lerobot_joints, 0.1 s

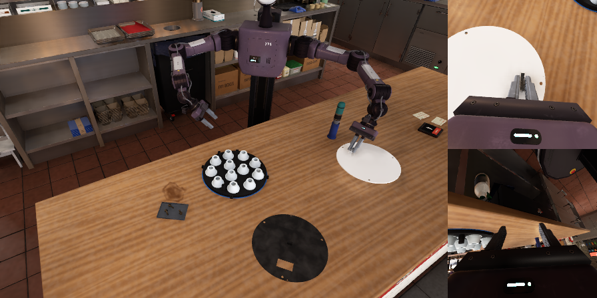R joints 77 58 -86 86 -64 36 36, 502 -185 71, -9 71 -70, -99 0 14, 70. L joints 83 74 -88 63 -58 25 -130, 579 523 88, 47 -32 -82, -57 -82 0, 11. Torso joints 629. Base. Camera 1713 191 928, -74 -19 -64, -25 97 0
{"right_j1.pos": 76.9, "right_j2.pos": 57.6, "right_j3.pos": -86.3, "right_j4.pos": 85.7, "right_j5.pos": -64.4, "right_j6.pos": 36.3, "right_j7.pos": 35.7, "right_grip.pos": 64, "left_j1.pos": 82.8, "left_j2.pos": 74.3, "left_j3.pos": -88.4, "left_j4.pos": 63.3, "left_j5.pos": -58.0, "left_j6.pos": 24.5, "left_j7.pos": -129.6, "left_grip.pos": 10, "t1.pos": 629.3, "forward.pos": 0.0, "left.pos": 0.0, "turn_left.pos": 0.0}

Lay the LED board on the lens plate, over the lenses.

{"right_j1.pos": 76.9, "right_j2.pos": 57.7, "right_j3.pos": -86.3, "right_j4.pos": 85.8, "right_j5.pos": -64.2, "right_j6.pos": 36.2, "right_j7.pos": 35.8, "right_grip.pos": 64, "left_j1.pos": 81.3, "left_j2.pos": 74.1, "left_j3.pos": -86.2, "left_j4.pos": 71.5, "left_j5.pos": -55.6, "left_j6.pos": 19.8, "left_j7.pos": -123.4, "left_grip.pos": 0, "t1.pos": 630.0, "forward.pos": 0.1, "left.pos": -0.1, "turn_left.pos": 0.0}
